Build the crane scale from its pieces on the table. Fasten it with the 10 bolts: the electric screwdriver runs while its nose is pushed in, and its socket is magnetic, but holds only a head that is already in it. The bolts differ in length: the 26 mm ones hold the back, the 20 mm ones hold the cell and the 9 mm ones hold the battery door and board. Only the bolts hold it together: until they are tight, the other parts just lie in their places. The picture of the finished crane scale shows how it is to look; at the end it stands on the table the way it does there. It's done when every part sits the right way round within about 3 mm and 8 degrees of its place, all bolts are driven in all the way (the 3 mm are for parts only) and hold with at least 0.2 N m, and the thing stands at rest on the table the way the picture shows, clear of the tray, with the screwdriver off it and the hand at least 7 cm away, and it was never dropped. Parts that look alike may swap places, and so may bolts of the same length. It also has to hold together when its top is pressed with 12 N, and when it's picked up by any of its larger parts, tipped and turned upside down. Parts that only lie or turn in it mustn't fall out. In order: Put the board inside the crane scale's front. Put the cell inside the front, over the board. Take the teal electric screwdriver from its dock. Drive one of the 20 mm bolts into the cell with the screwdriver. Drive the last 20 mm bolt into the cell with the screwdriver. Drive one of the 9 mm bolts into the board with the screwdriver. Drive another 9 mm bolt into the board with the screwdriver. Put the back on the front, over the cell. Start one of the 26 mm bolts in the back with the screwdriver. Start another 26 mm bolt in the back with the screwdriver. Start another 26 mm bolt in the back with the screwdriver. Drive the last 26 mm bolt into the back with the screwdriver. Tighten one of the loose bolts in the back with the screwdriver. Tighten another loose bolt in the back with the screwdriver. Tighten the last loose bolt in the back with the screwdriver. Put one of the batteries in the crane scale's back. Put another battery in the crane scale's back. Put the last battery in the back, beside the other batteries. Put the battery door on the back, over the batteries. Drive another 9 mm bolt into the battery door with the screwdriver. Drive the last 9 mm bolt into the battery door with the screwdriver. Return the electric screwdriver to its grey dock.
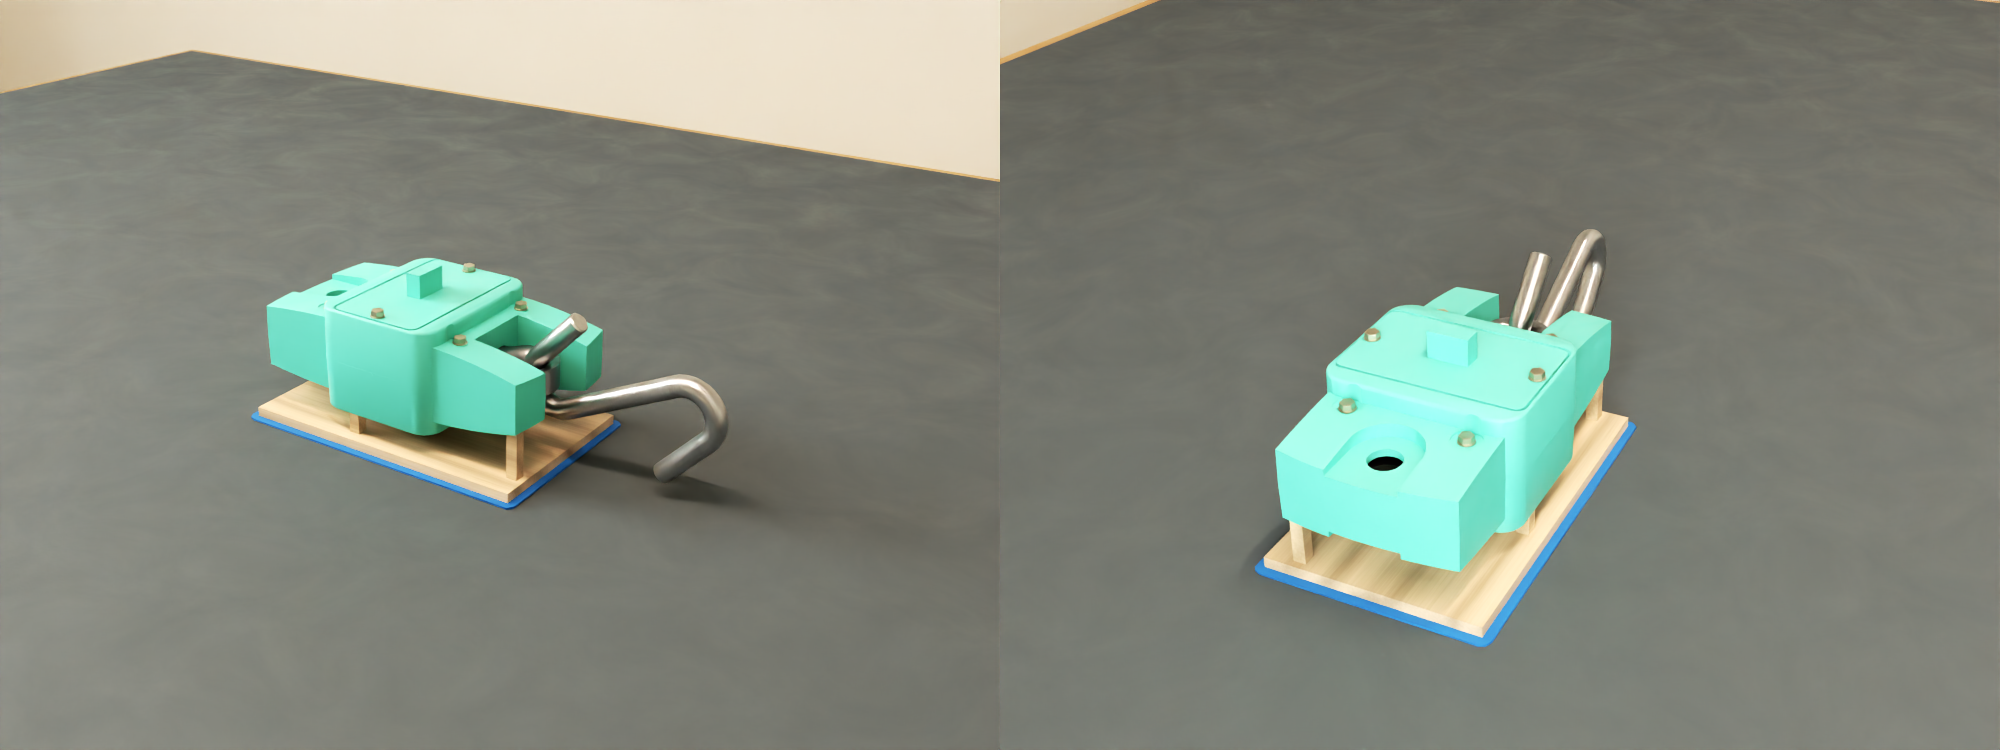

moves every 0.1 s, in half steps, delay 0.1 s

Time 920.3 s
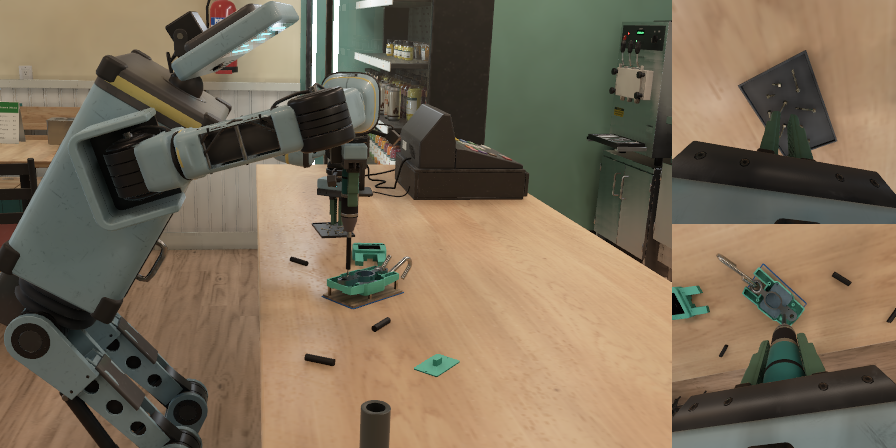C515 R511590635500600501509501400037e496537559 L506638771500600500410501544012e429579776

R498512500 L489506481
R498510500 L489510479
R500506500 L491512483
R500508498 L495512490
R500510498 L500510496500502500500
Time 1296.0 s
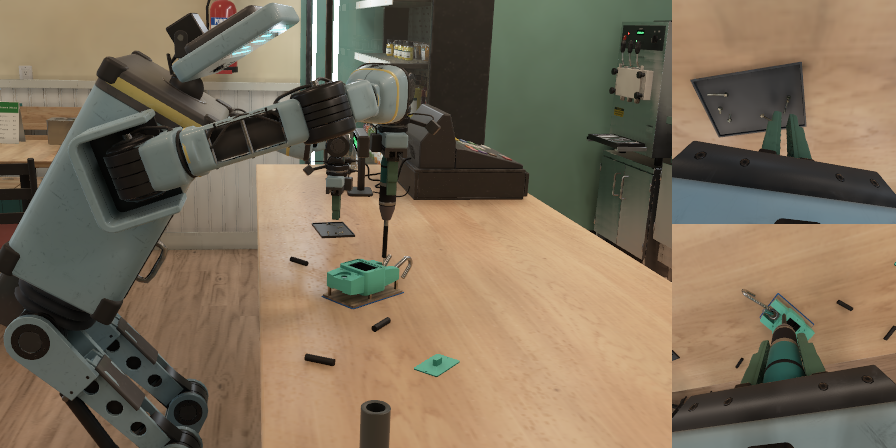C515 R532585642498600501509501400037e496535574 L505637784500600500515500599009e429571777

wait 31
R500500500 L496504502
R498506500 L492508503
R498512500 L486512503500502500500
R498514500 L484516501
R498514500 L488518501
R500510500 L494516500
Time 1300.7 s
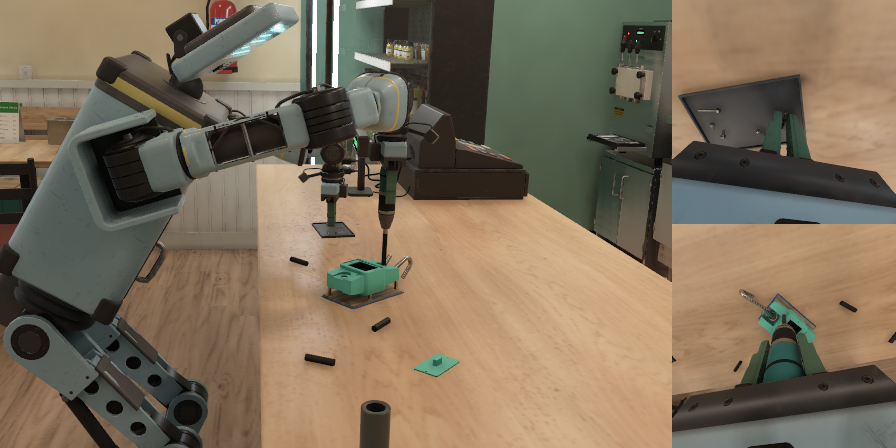C515 R531590642499600501509501400037e497538573 L502642785500600500517500599003e427572778

hold
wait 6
R500506500
hold
hold
hold
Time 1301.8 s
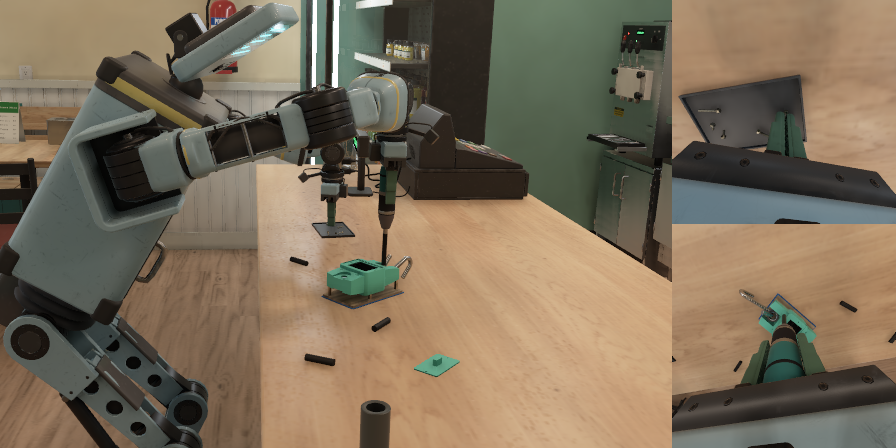C515 R531590642499600501509501400037e497538573 L502642785500600500517500599002e427572778

R500508500
L500502502
L500500502
L502496502
L502490500
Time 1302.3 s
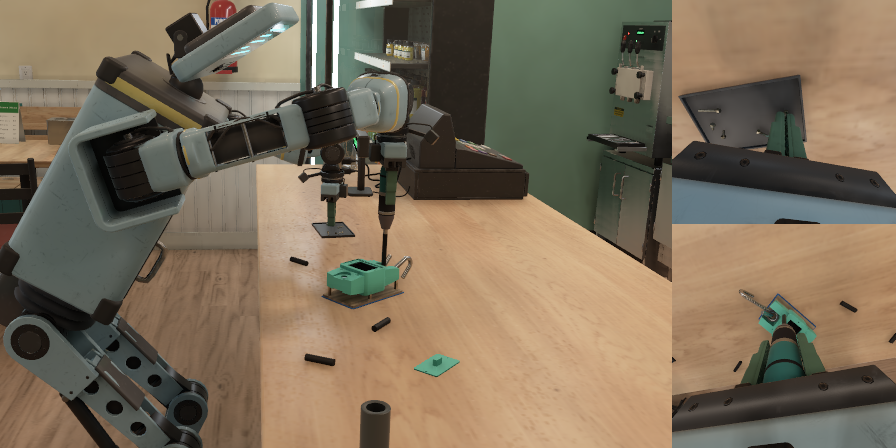C515 R531590642499600501509501400037e497538573 L502642785500600500517500599002e427572778

L502488500
L502492500
L500496502
hold
L500500500
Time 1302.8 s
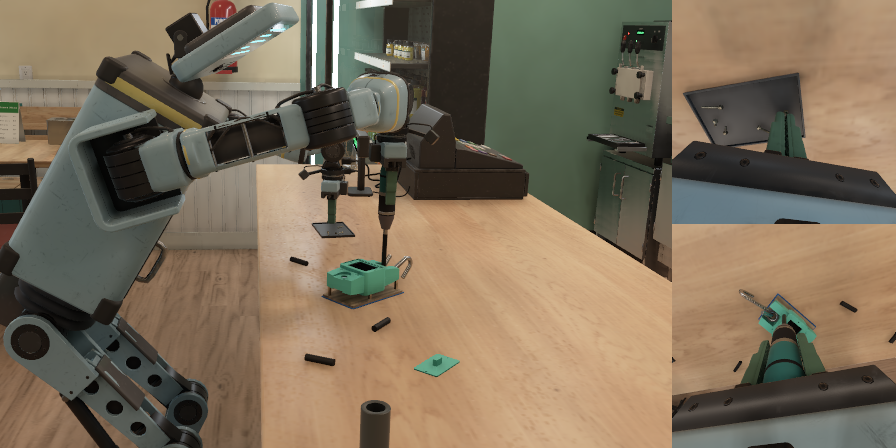C515 R531590642499600501509501400037e497538573 L502640785500600500517500599002e426572778

hold
hold
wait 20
R500504500
R500500500 L500498500
R502496500 L500494500
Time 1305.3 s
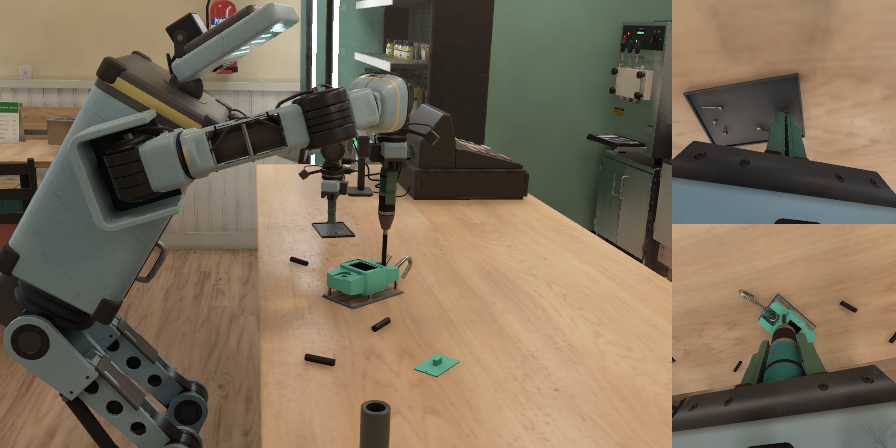C515 R531590642498600501509501400037e497538573 L502640785500600500517500599002e426572778

R502488500 L502488500
R500478502 L504486494498496500500
R496466506502500498500 L503484482494486500500
R493470520510500499500 L506482464490472501500
R489480545520500501500 L512480443482458501500
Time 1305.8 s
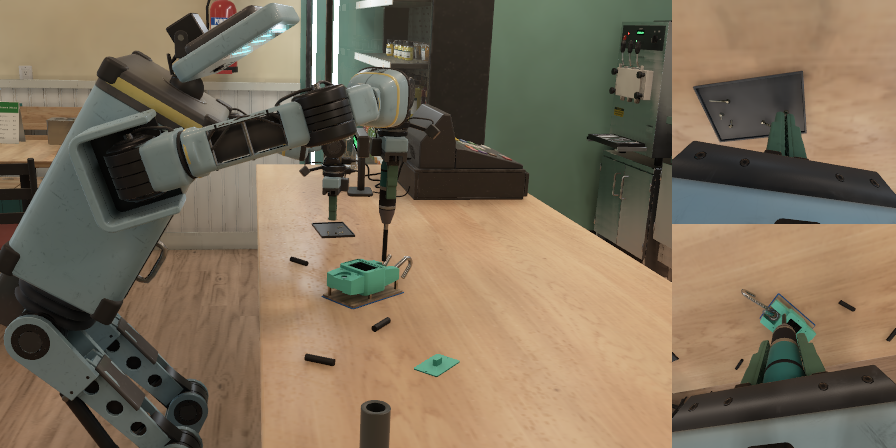C515 R531586642498600501509501400037e497536574 L503637783500600498512502599002e426571778

R483494571532500504500e504512504 L517480425474446504500
R474502594542500503500 L514482413470436508500
R469506604548500503500 L514482409471434510500
R469504608550500505500 L512484409469434514500
R473498604548502505500 L514482409467434518500
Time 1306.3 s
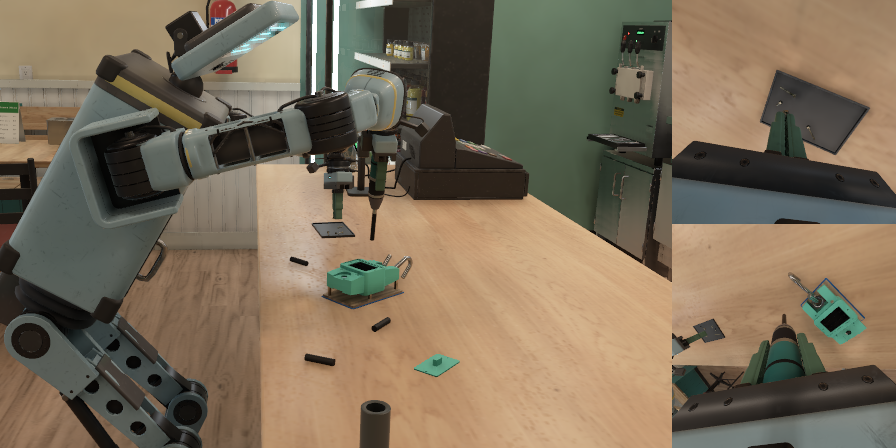C515 R526585663496594533509533406037e498541574 L507632763502597476460523589002e429571777

R474498590542502503500e505536512 L514484409467436522500
R479498570532500502500 L516482409468438526500e516508495
R487498545522500501500e503520508 L520478410468438528500
R494504524512500501500 L518482409468442532500
L518474413468444534500
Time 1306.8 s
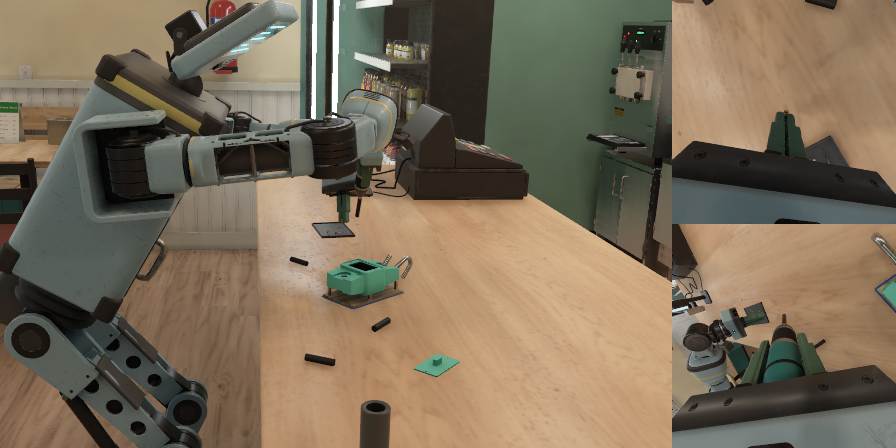C515 R520586684494578562507562422037e500552578 L511627738504586450413528541002e432574776

L513484419468450536500
L514484433474460530500
L511488451482470523500
L506492470487482517500
L503494484493490509500
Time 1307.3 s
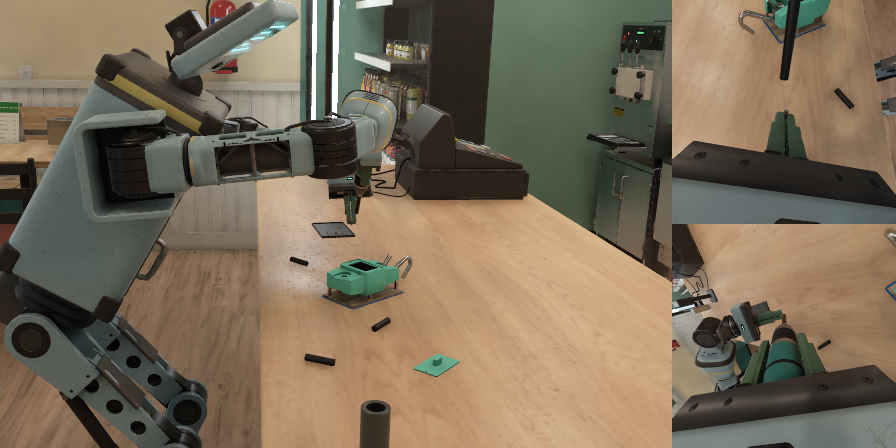C515 R520585686494577564507564424037e499551578 L515622718506573432400504495002e437576773

L501498492
L500500498
L500500500500500500500
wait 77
R500498500
R498500504
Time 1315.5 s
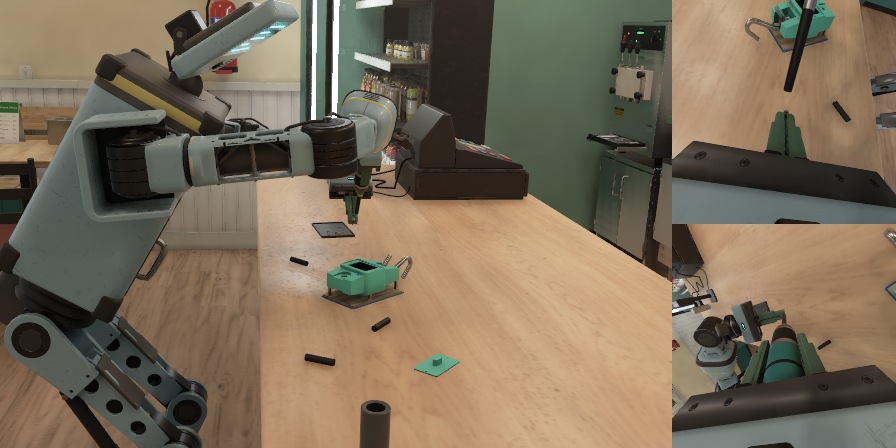C515 R520585686494577564507564424037e499551578 L515621715507571429400500491002e437577773

R496504506
R495512510
R495516514
R493518516
R495516514
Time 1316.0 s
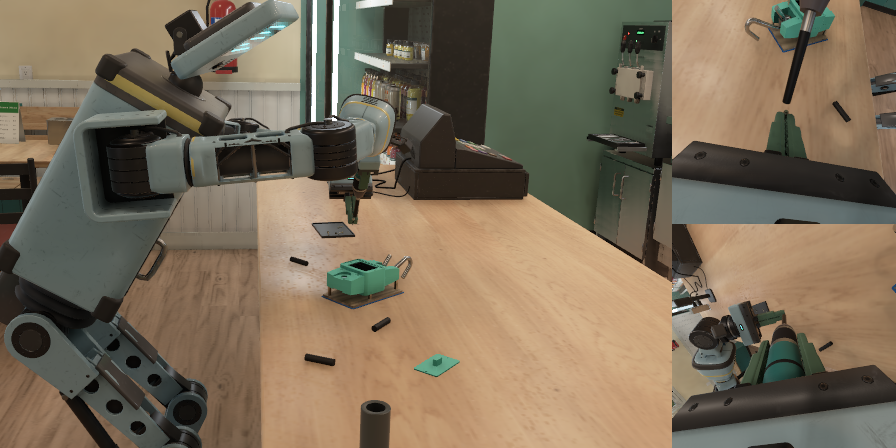C515 R519588689494577564507564424037e499553580 L515621715507571429400500491002e437577773

R497510510 L498498500
hold
hold
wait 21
R498498500
R498496498
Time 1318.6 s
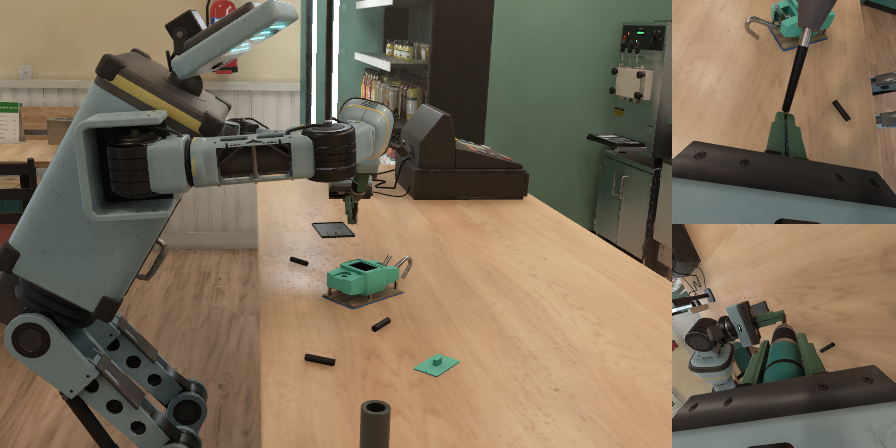C515 R518590690494577564507564424037e499554582 L515622716506571430400500491002e437577773

hold
hold
R498500502
R496500502
hold
hold
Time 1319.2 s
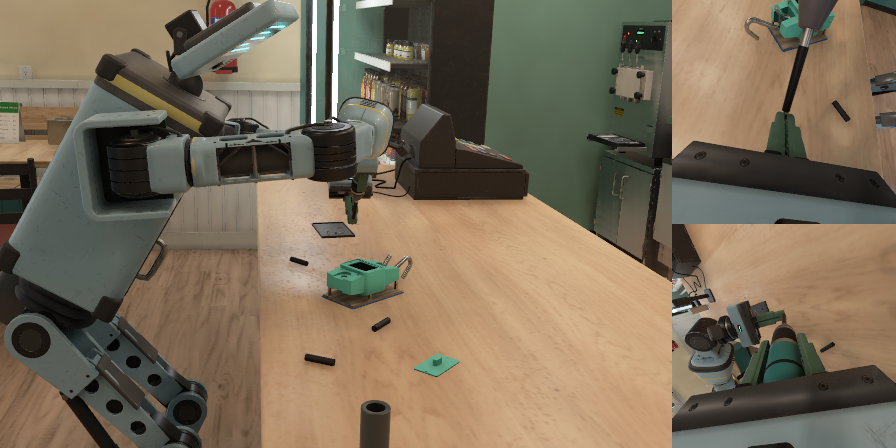C515 R518590690495577564507564424037e499554582 L515621716506571430400500491002e437577773

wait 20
R498502502
R498504504
R498506506
R499508508
R499510508
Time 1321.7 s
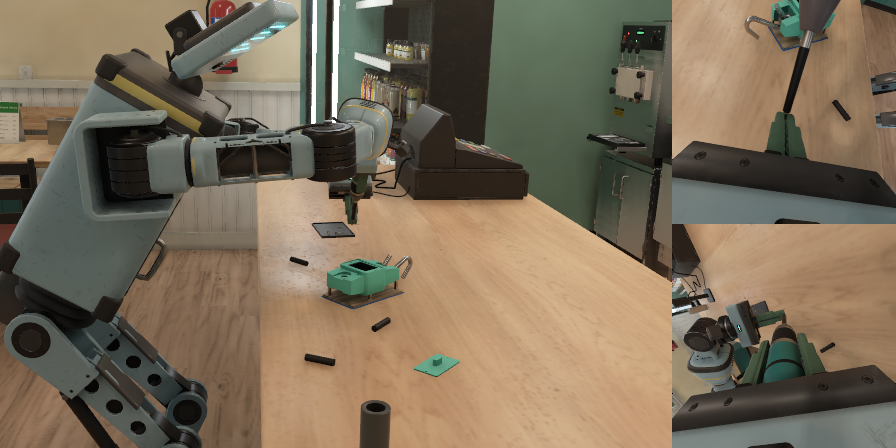C515 R518591691494577564507564423037e499554582 L515622716506571430400500491002e437577773

R498508506
R496506506
R496506506
R498506506
hold
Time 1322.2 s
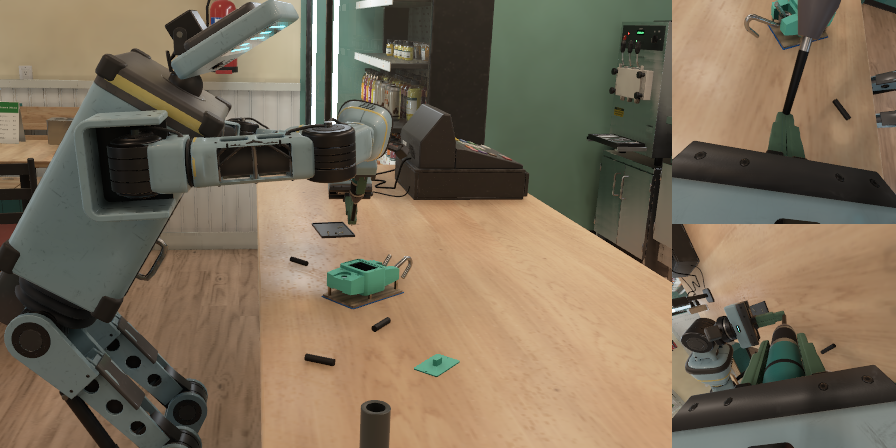C515 R518592692494577564507564423037e499554583 L515622716506571430400500491000e437577773

R500504504
R498502506
R500498502
R500494496
R500496494
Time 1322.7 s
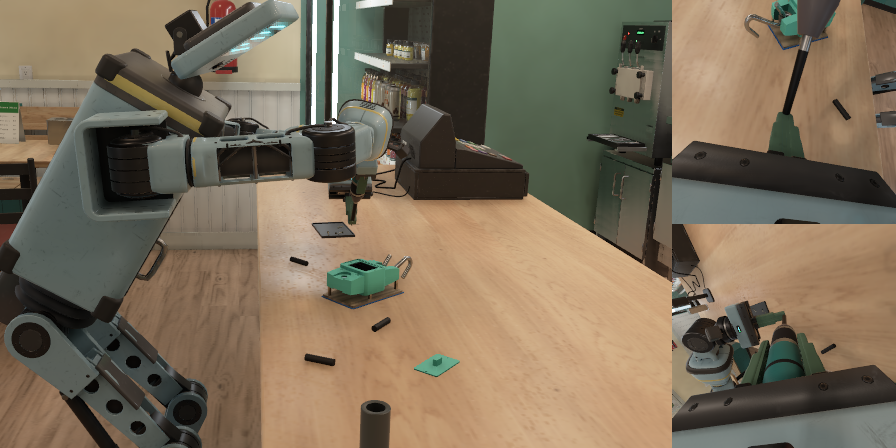C515 R518591692494577563507564423036e499554583 L515622716506571430400500491000e437577773

hold
R500500500
hold
R500500500
hold
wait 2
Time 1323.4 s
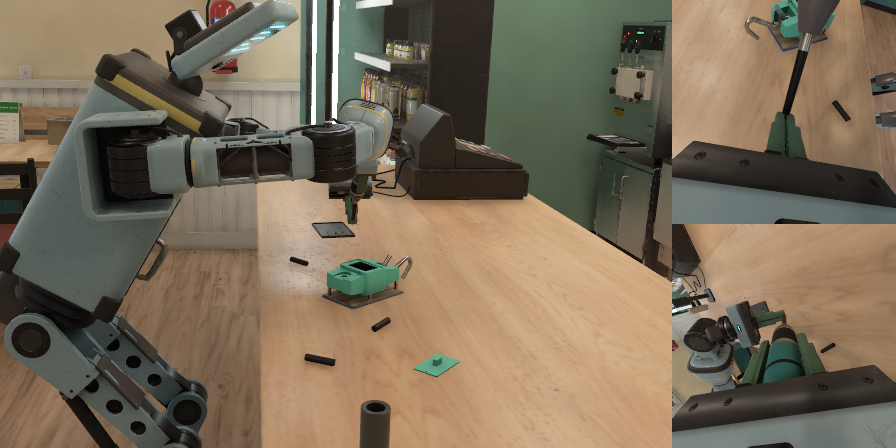C515 R518591691494577564507564424037e499554582 L515622716506571430400500491002e437577773

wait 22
L500500498498500500514
L500500498498500500508
hold
L500500500
hold
hold
